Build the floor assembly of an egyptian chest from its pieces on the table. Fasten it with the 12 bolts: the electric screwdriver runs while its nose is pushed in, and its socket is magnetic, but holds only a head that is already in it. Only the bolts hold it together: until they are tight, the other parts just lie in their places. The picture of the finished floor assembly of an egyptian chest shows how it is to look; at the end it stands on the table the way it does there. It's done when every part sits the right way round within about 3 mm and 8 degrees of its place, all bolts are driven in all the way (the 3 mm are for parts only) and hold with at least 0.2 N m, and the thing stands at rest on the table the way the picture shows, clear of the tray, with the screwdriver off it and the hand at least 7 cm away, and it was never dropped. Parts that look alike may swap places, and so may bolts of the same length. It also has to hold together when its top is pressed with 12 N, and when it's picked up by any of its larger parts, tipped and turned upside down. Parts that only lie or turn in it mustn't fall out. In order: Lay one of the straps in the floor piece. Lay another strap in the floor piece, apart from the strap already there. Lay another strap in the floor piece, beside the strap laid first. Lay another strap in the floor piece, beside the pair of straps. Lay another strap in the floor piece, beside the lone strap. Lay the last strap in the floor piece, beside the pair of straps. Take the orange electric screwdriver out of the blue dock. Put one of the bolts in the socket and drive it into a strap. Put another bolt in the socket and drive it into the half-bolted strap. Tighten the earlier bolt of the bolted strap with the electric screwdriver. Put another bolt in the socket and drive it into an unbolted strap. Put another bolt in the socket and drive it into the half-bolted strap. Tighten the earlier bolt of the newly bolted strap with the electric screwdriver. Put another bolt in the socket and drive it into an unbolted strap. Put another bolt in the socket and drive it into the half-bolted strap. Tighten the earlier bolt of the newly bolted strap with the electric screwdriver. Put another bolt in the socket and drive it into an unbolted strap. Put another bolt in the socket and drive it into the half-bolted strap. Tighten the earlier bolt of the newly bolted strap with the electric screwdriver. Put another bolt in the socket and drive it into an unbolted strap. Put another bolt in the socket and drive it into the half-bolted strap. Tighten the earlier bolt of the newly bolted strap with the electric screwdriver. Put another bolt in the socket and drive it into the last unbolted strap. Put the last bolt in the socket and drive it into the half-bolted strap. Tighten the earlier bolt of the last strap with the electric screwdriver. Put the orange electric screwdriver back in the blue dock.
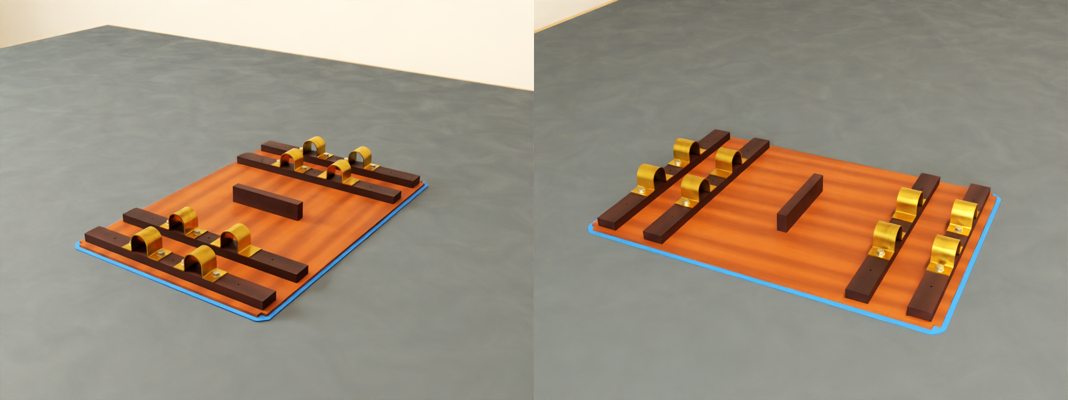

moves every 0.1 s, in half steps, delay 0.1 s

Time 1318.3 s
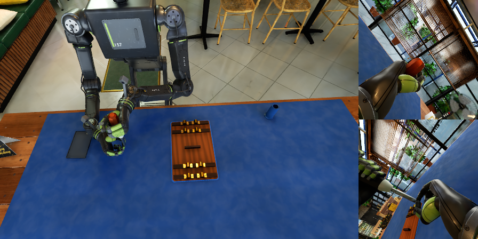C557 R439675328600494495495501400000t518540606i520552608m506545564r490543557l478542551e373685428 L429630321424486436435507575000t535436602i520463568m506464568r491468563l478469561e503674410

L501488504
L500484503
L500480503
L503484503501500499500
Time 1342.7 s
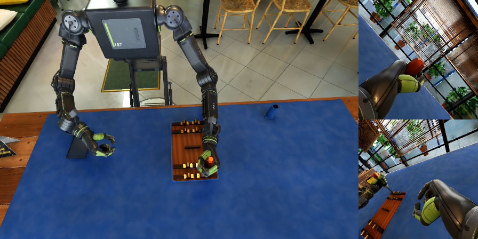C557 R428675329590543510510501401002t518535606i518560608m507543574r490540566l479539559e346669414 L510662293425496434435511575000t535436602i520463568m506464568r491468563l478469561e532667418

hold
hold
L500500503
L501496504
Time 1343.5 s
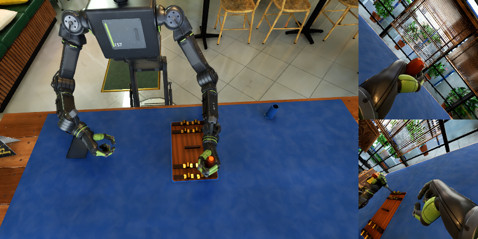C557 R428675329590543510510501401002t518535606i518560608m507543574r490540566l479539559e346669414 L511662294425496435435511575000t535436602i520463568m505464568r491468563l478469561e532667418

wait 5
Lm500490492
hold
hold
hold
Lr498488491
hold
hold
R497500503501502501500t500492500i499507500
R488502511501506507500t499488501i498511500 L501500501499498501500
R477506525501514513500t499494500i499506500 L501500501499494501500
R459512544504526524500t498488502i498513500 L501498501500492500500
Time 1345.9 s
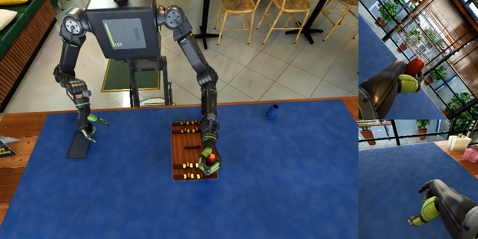C557 R400686353551583478449509415051t516502624i515591625m506543574r490540566l479539559e338673437 L512656293429495430430511570000t535436602i520463568m506464568r491468563l478469561e533668419

R438526559532540525500t499499500 Lr499488490
R449528548528534521500
R464528534522524515500
R480522519514512509500
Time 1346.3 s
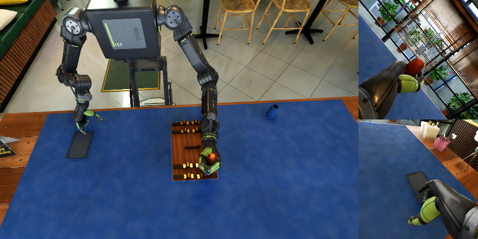C557 R386692364529594484424513437053t515500625i515593625m507543574r490540566l479539559e340675438 L512655293429494430430511571000t535436602i520463568m506464568r491468563l478469561e533667419

R491514508
R497508503503502500500
hold
hold
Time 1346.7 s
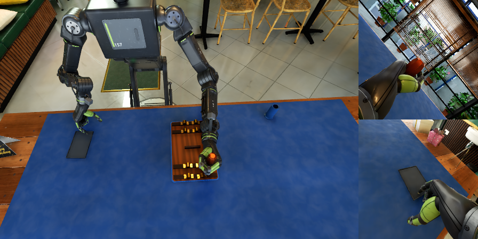C557 R383696367525596488420514442053t515500625i515593625m506543574r490540566l479539559e341676438 L512655293429494430430511571000t535436602i520463568m506464568r491468563l478469561e533667419

hold
Lm500489492
hold
hold
hold
Li501490490
hold
hold
hold
Lr499488491
hold
hold
Li501490491l499490486
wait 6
Lm499490491
hold
Lr498489490l500490486
hold
hold
hold
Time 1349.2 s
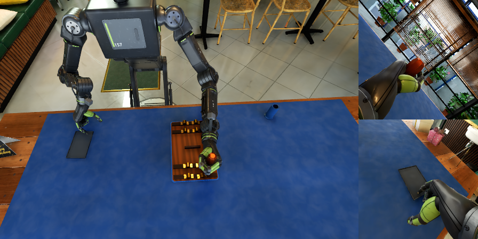C557 R383696367525596488420514442053t515500625i515593625m507543574r490540566l479539559e341676438 L512656293429494430430511571000t535436602i520463568m505464568r491468563l478469561e533667419

hold
hold
hold
Lm500489492r499488491
hold
hold
hold
hold
hold
hold
hold
hold
hold
hold
Lm500490491
hold
hold
hold
Li502490491
hold
hold
Li501490491
Ll500490486
hold
Lm500489492
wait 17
Li500490491m500490491
hold
hold
hold
Li501490491
hold
R500500503
R501504507
R504510510
R507516510499500501500
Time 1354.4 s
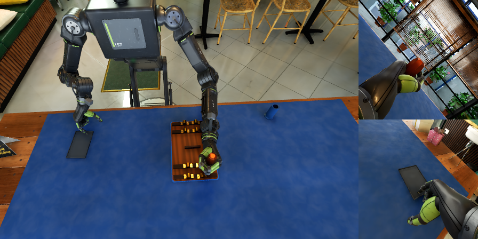C557 R383697367525596488420514442053t515500625i515593625m506543574r490540566l479539559e341676439 L512656293429494430430511571000t535436602i520463568m506464568r491468563l478469561e533667419

R505518509
R501512504 Li502490491
R499506499
R496502496
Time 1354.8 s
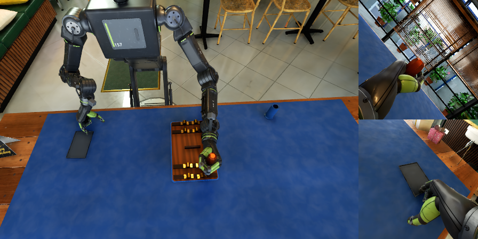C557 R384700369525596488420513442053t515500625i515593625m507543574r490540566l479539559e342677441 L512656293429494430430511571000t535436602i520463568m506464568r491468563l478469561e533667419

R496500493 Lm499489492
R494498494
R494496497t500504499i500493495
R496490498t501509494i501487485e492494491 Lr499489490
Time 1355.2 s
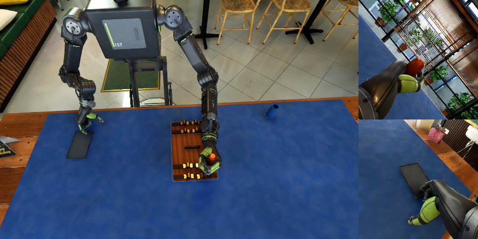C557 R384700367525596488419513442053t515500625i515593625m506543574r490540566l479539559e342676440 L512656293429494430430511571000t535436602i520463568m505464568r491468563l478469561e533667419

R497484500t500511486i501487483 Li501490491
R494480500499504501500t501511484i501490489
R490480498497512503500t501510488i501490496
R487486495496518504500t501512494i501490499
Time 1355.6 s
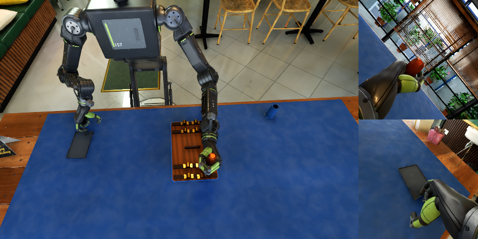C557 R383698366524596487419513443032t516513612i516577608m506543574r490540566l479539559e341676439 L512655293429494430430511571000t535436602i520463568m505464568r491468563l478469561e533667419

R485494495497522506500i502488500
R483500494498524507500t501510499i501489500
R483504494497526508500t501507500i501495500
R483508491496526507500t501505500i500496500
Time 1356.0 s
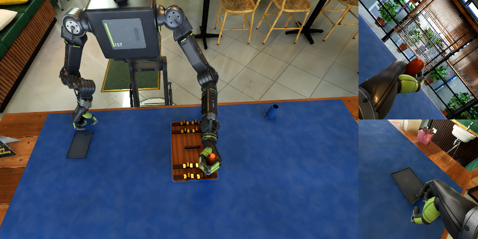C557 R379696364517597481409507458010t517527606i518561608m507543574r490540566l479539559e345678436 L512656293429494430430511571000t535436602i520463568m505464568r491468563l478469561e533667419

R483514491496524507500t500506500i500498500e541522505 Lm500490491
R483518494498524507500t500499499i501495498e551526510
R486522497498522507500t501507496i503489494m500500498r500500498l500500498 Lr498488491
R487518495498518507500t502515491i504483489m500500497r500500497
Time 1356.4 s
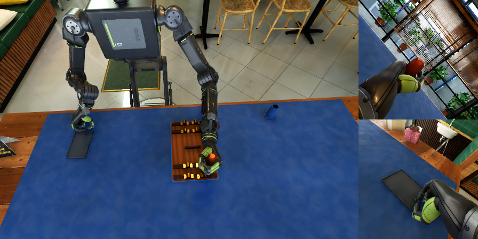C557 R375700362508597477403502476004t517531606i519557607m507543574r490540566l479539559e353682437 L512656293429494430430511571000t535436602i520463568m505464568r491468563l478469561e533667419

R492514497498512504500i502487492m500500497r500500497l501500497
Rt499498502i498510505m500500502r500500502l500500502
Ri498509505m500500502r500500502l500500502
R497498503t499496503m500500502r500500502
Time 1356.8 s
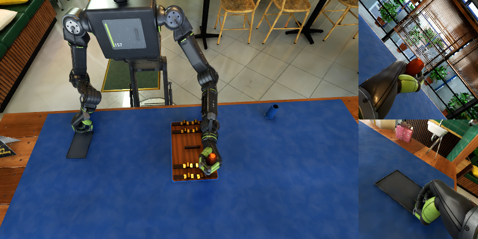C557 R374703361504597476401499483000t518539603i520551604m507543571r490540564l479539557e355682436 L512656293429494430430511571000t535436602i520463568m505464568r491468563l478469561e533667419

Rt500498502m500500501r500500501l500500501 Lm500489492
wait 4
R499498501
hold
Li500490491
hold
Lr499489490
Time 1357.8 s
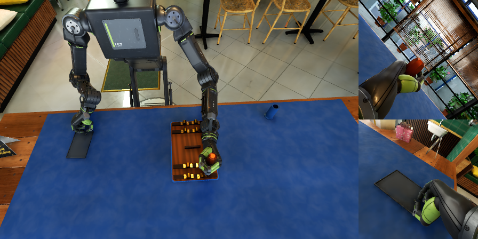C557 R374703361504597476402499483001t518535606i518559608m507543574r490540566l478539560e355682437 L512656293429494430430511571000t535436602i519463568m505464568r491468563l478469561e533667419

Li501490491
hold
R497502500
R494506500
R492510500500502500500
R490514498
R493514498 Lm500490491
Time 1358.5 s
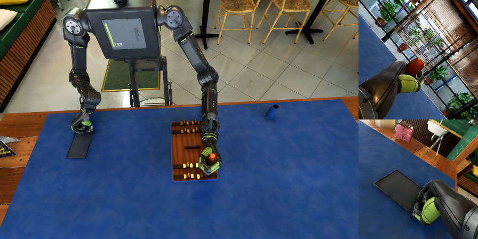C557 R373704361503597476401499483001t518535606i518559608m507543574r490540566l478539560e354682437 L512656293429494430430511571000t535436602i520463568m506464568r491468563l478469561e533667419

R496510501
R497506503 Li502490491r499488491
hold
hold
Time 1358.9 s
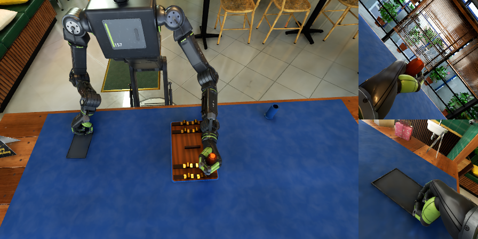C557 R372707361503597476401499484001t518535606i518559608m507543574r490540566l478539560e354682438 L512656293429494430430511571000t535436602i520463568m506464568r491468563l478469561e533667419

hold
hold
Rt500499501
Ri500501500
hold
R499500501 Li501490491
hold
hold
R499502501 Lm500489492
Ll499490486
R499500501
Rt499499501
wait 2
Rt500504500i501495500 Lm499490492l500490486
hold
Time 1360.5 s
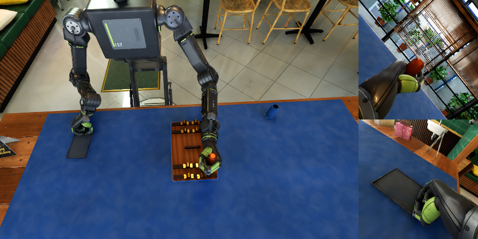C557 R372707361503597476401499484001t517535606i518559608m507543574r490540566l478539560e354682438 L512656293429494430430511571000t535436602i520463568m506464568r491468563l478469561e533667419

Ri500495500
Ri500495500
Rt500501500
R499502501t500503500
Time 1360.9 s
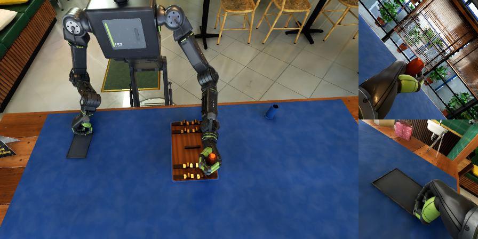C557 R372707361503597476401499484000t518539606i519552608m507543574r490540566l478539560e354682438 L512655293429494430430511571000t535436602i520463568m505464568r491468563l478469561e533667419

Rt500499500
Rt500500499i500498499m500500499r500500499l501500499
R499500501m500500498r500500498l501500498 Lr498489490
Rt500501500m500500497r500500497
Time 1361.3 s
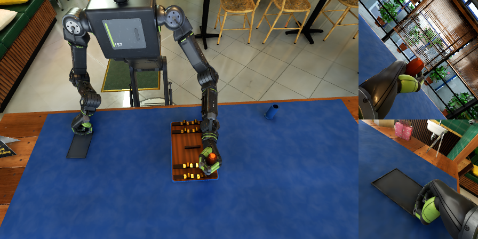C557 R372707361503597476401499484000t518538606i519552608m507543573r490540566l479539559e354682438 L512656293429494430430511571000t535436602i520463568m505464568r491468563l478469561e533667419

R500500503r500501498l500500498 Lm500490491
hold
Rr500501499
hold
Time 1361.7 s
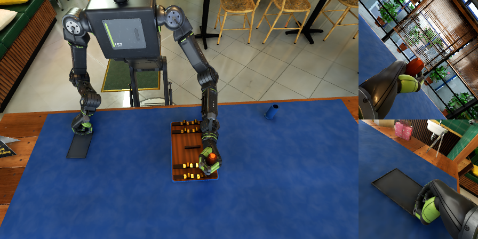C557 R372707361503597476401499484000t518539606i519551608m507543571r490541563l479539557e354682438 L512656293429494430430511571000t535436602i520463568m505464568r491468563l478469561e533667419

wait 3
Li500490491r499488491
hold
Re664546562
Lm500489492
Li501490491
hold
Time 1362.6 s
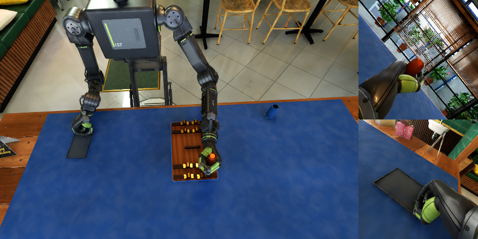C557 R372707361504597476401500483000t518539606i519551608m507543571r490541563l479539557e372688445 L512656293429494430430511571000t535436602i519463568m505464568r491468563l478469561e533667419

hold
R496502501
hold
Li502490491
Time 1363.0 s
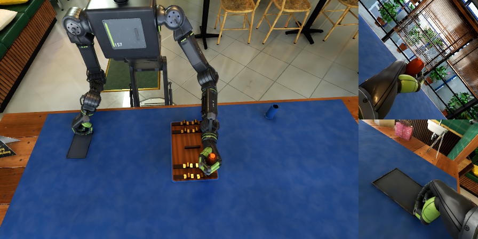C557 R372707361503597476401499483000t518538606i519551608m507543571r490541563l479539557e375688446 L512656293429494430430511571000t535436602i519462568m505464568r491468563l478469561e533667419

R497500503
R497498503
R497496503
R499494501
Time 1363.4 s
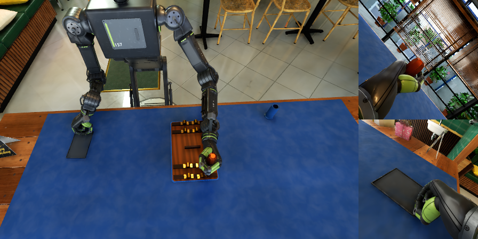C557 R372707361503597476401499483000t518538606i519551608m507543571r490541563l479539557e375688446 L512656293429494430430511571000t535436602i520463568m506464568r491468563l478469561e533667419

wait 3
Li501490491
hold
Lm500490491
hold
Rt500503499i500498499m500500499
R497494503t500504498i501497498m500500497r500500498l500501498
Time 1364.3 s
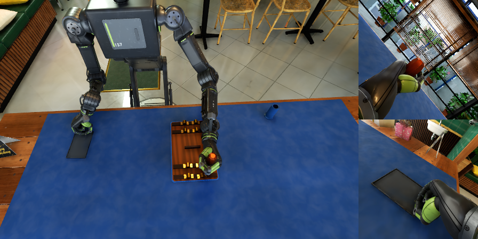C557 R372706361503597476401499483000t518538606i519551608m507543571r490541563l479539557e375688446 L512656293429494430430511571000t535436602i520463568m506464568r491468563l478469561e533667419

R497488503i501496498r500500497
R499482501t500505498m500500497l500501498
R499480501m500500497r500500497l500501498
R499482501m500500497l500501498
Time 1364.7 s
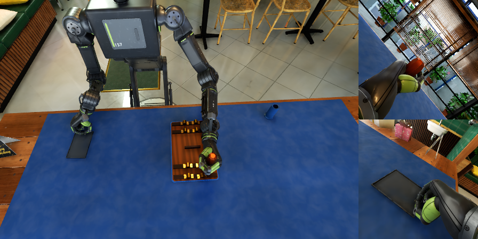C557 R372704361503597476401499483000t518539606i520551608m507543567r490541560l479541554e375688445 L512656293429494430430511571000t535436602i520463568m506464568r491468563l478469561e533667419

R499488501m500501498r500501498l500501498
R499494501m500501498
Rr499501499l500500499
Rr499501499
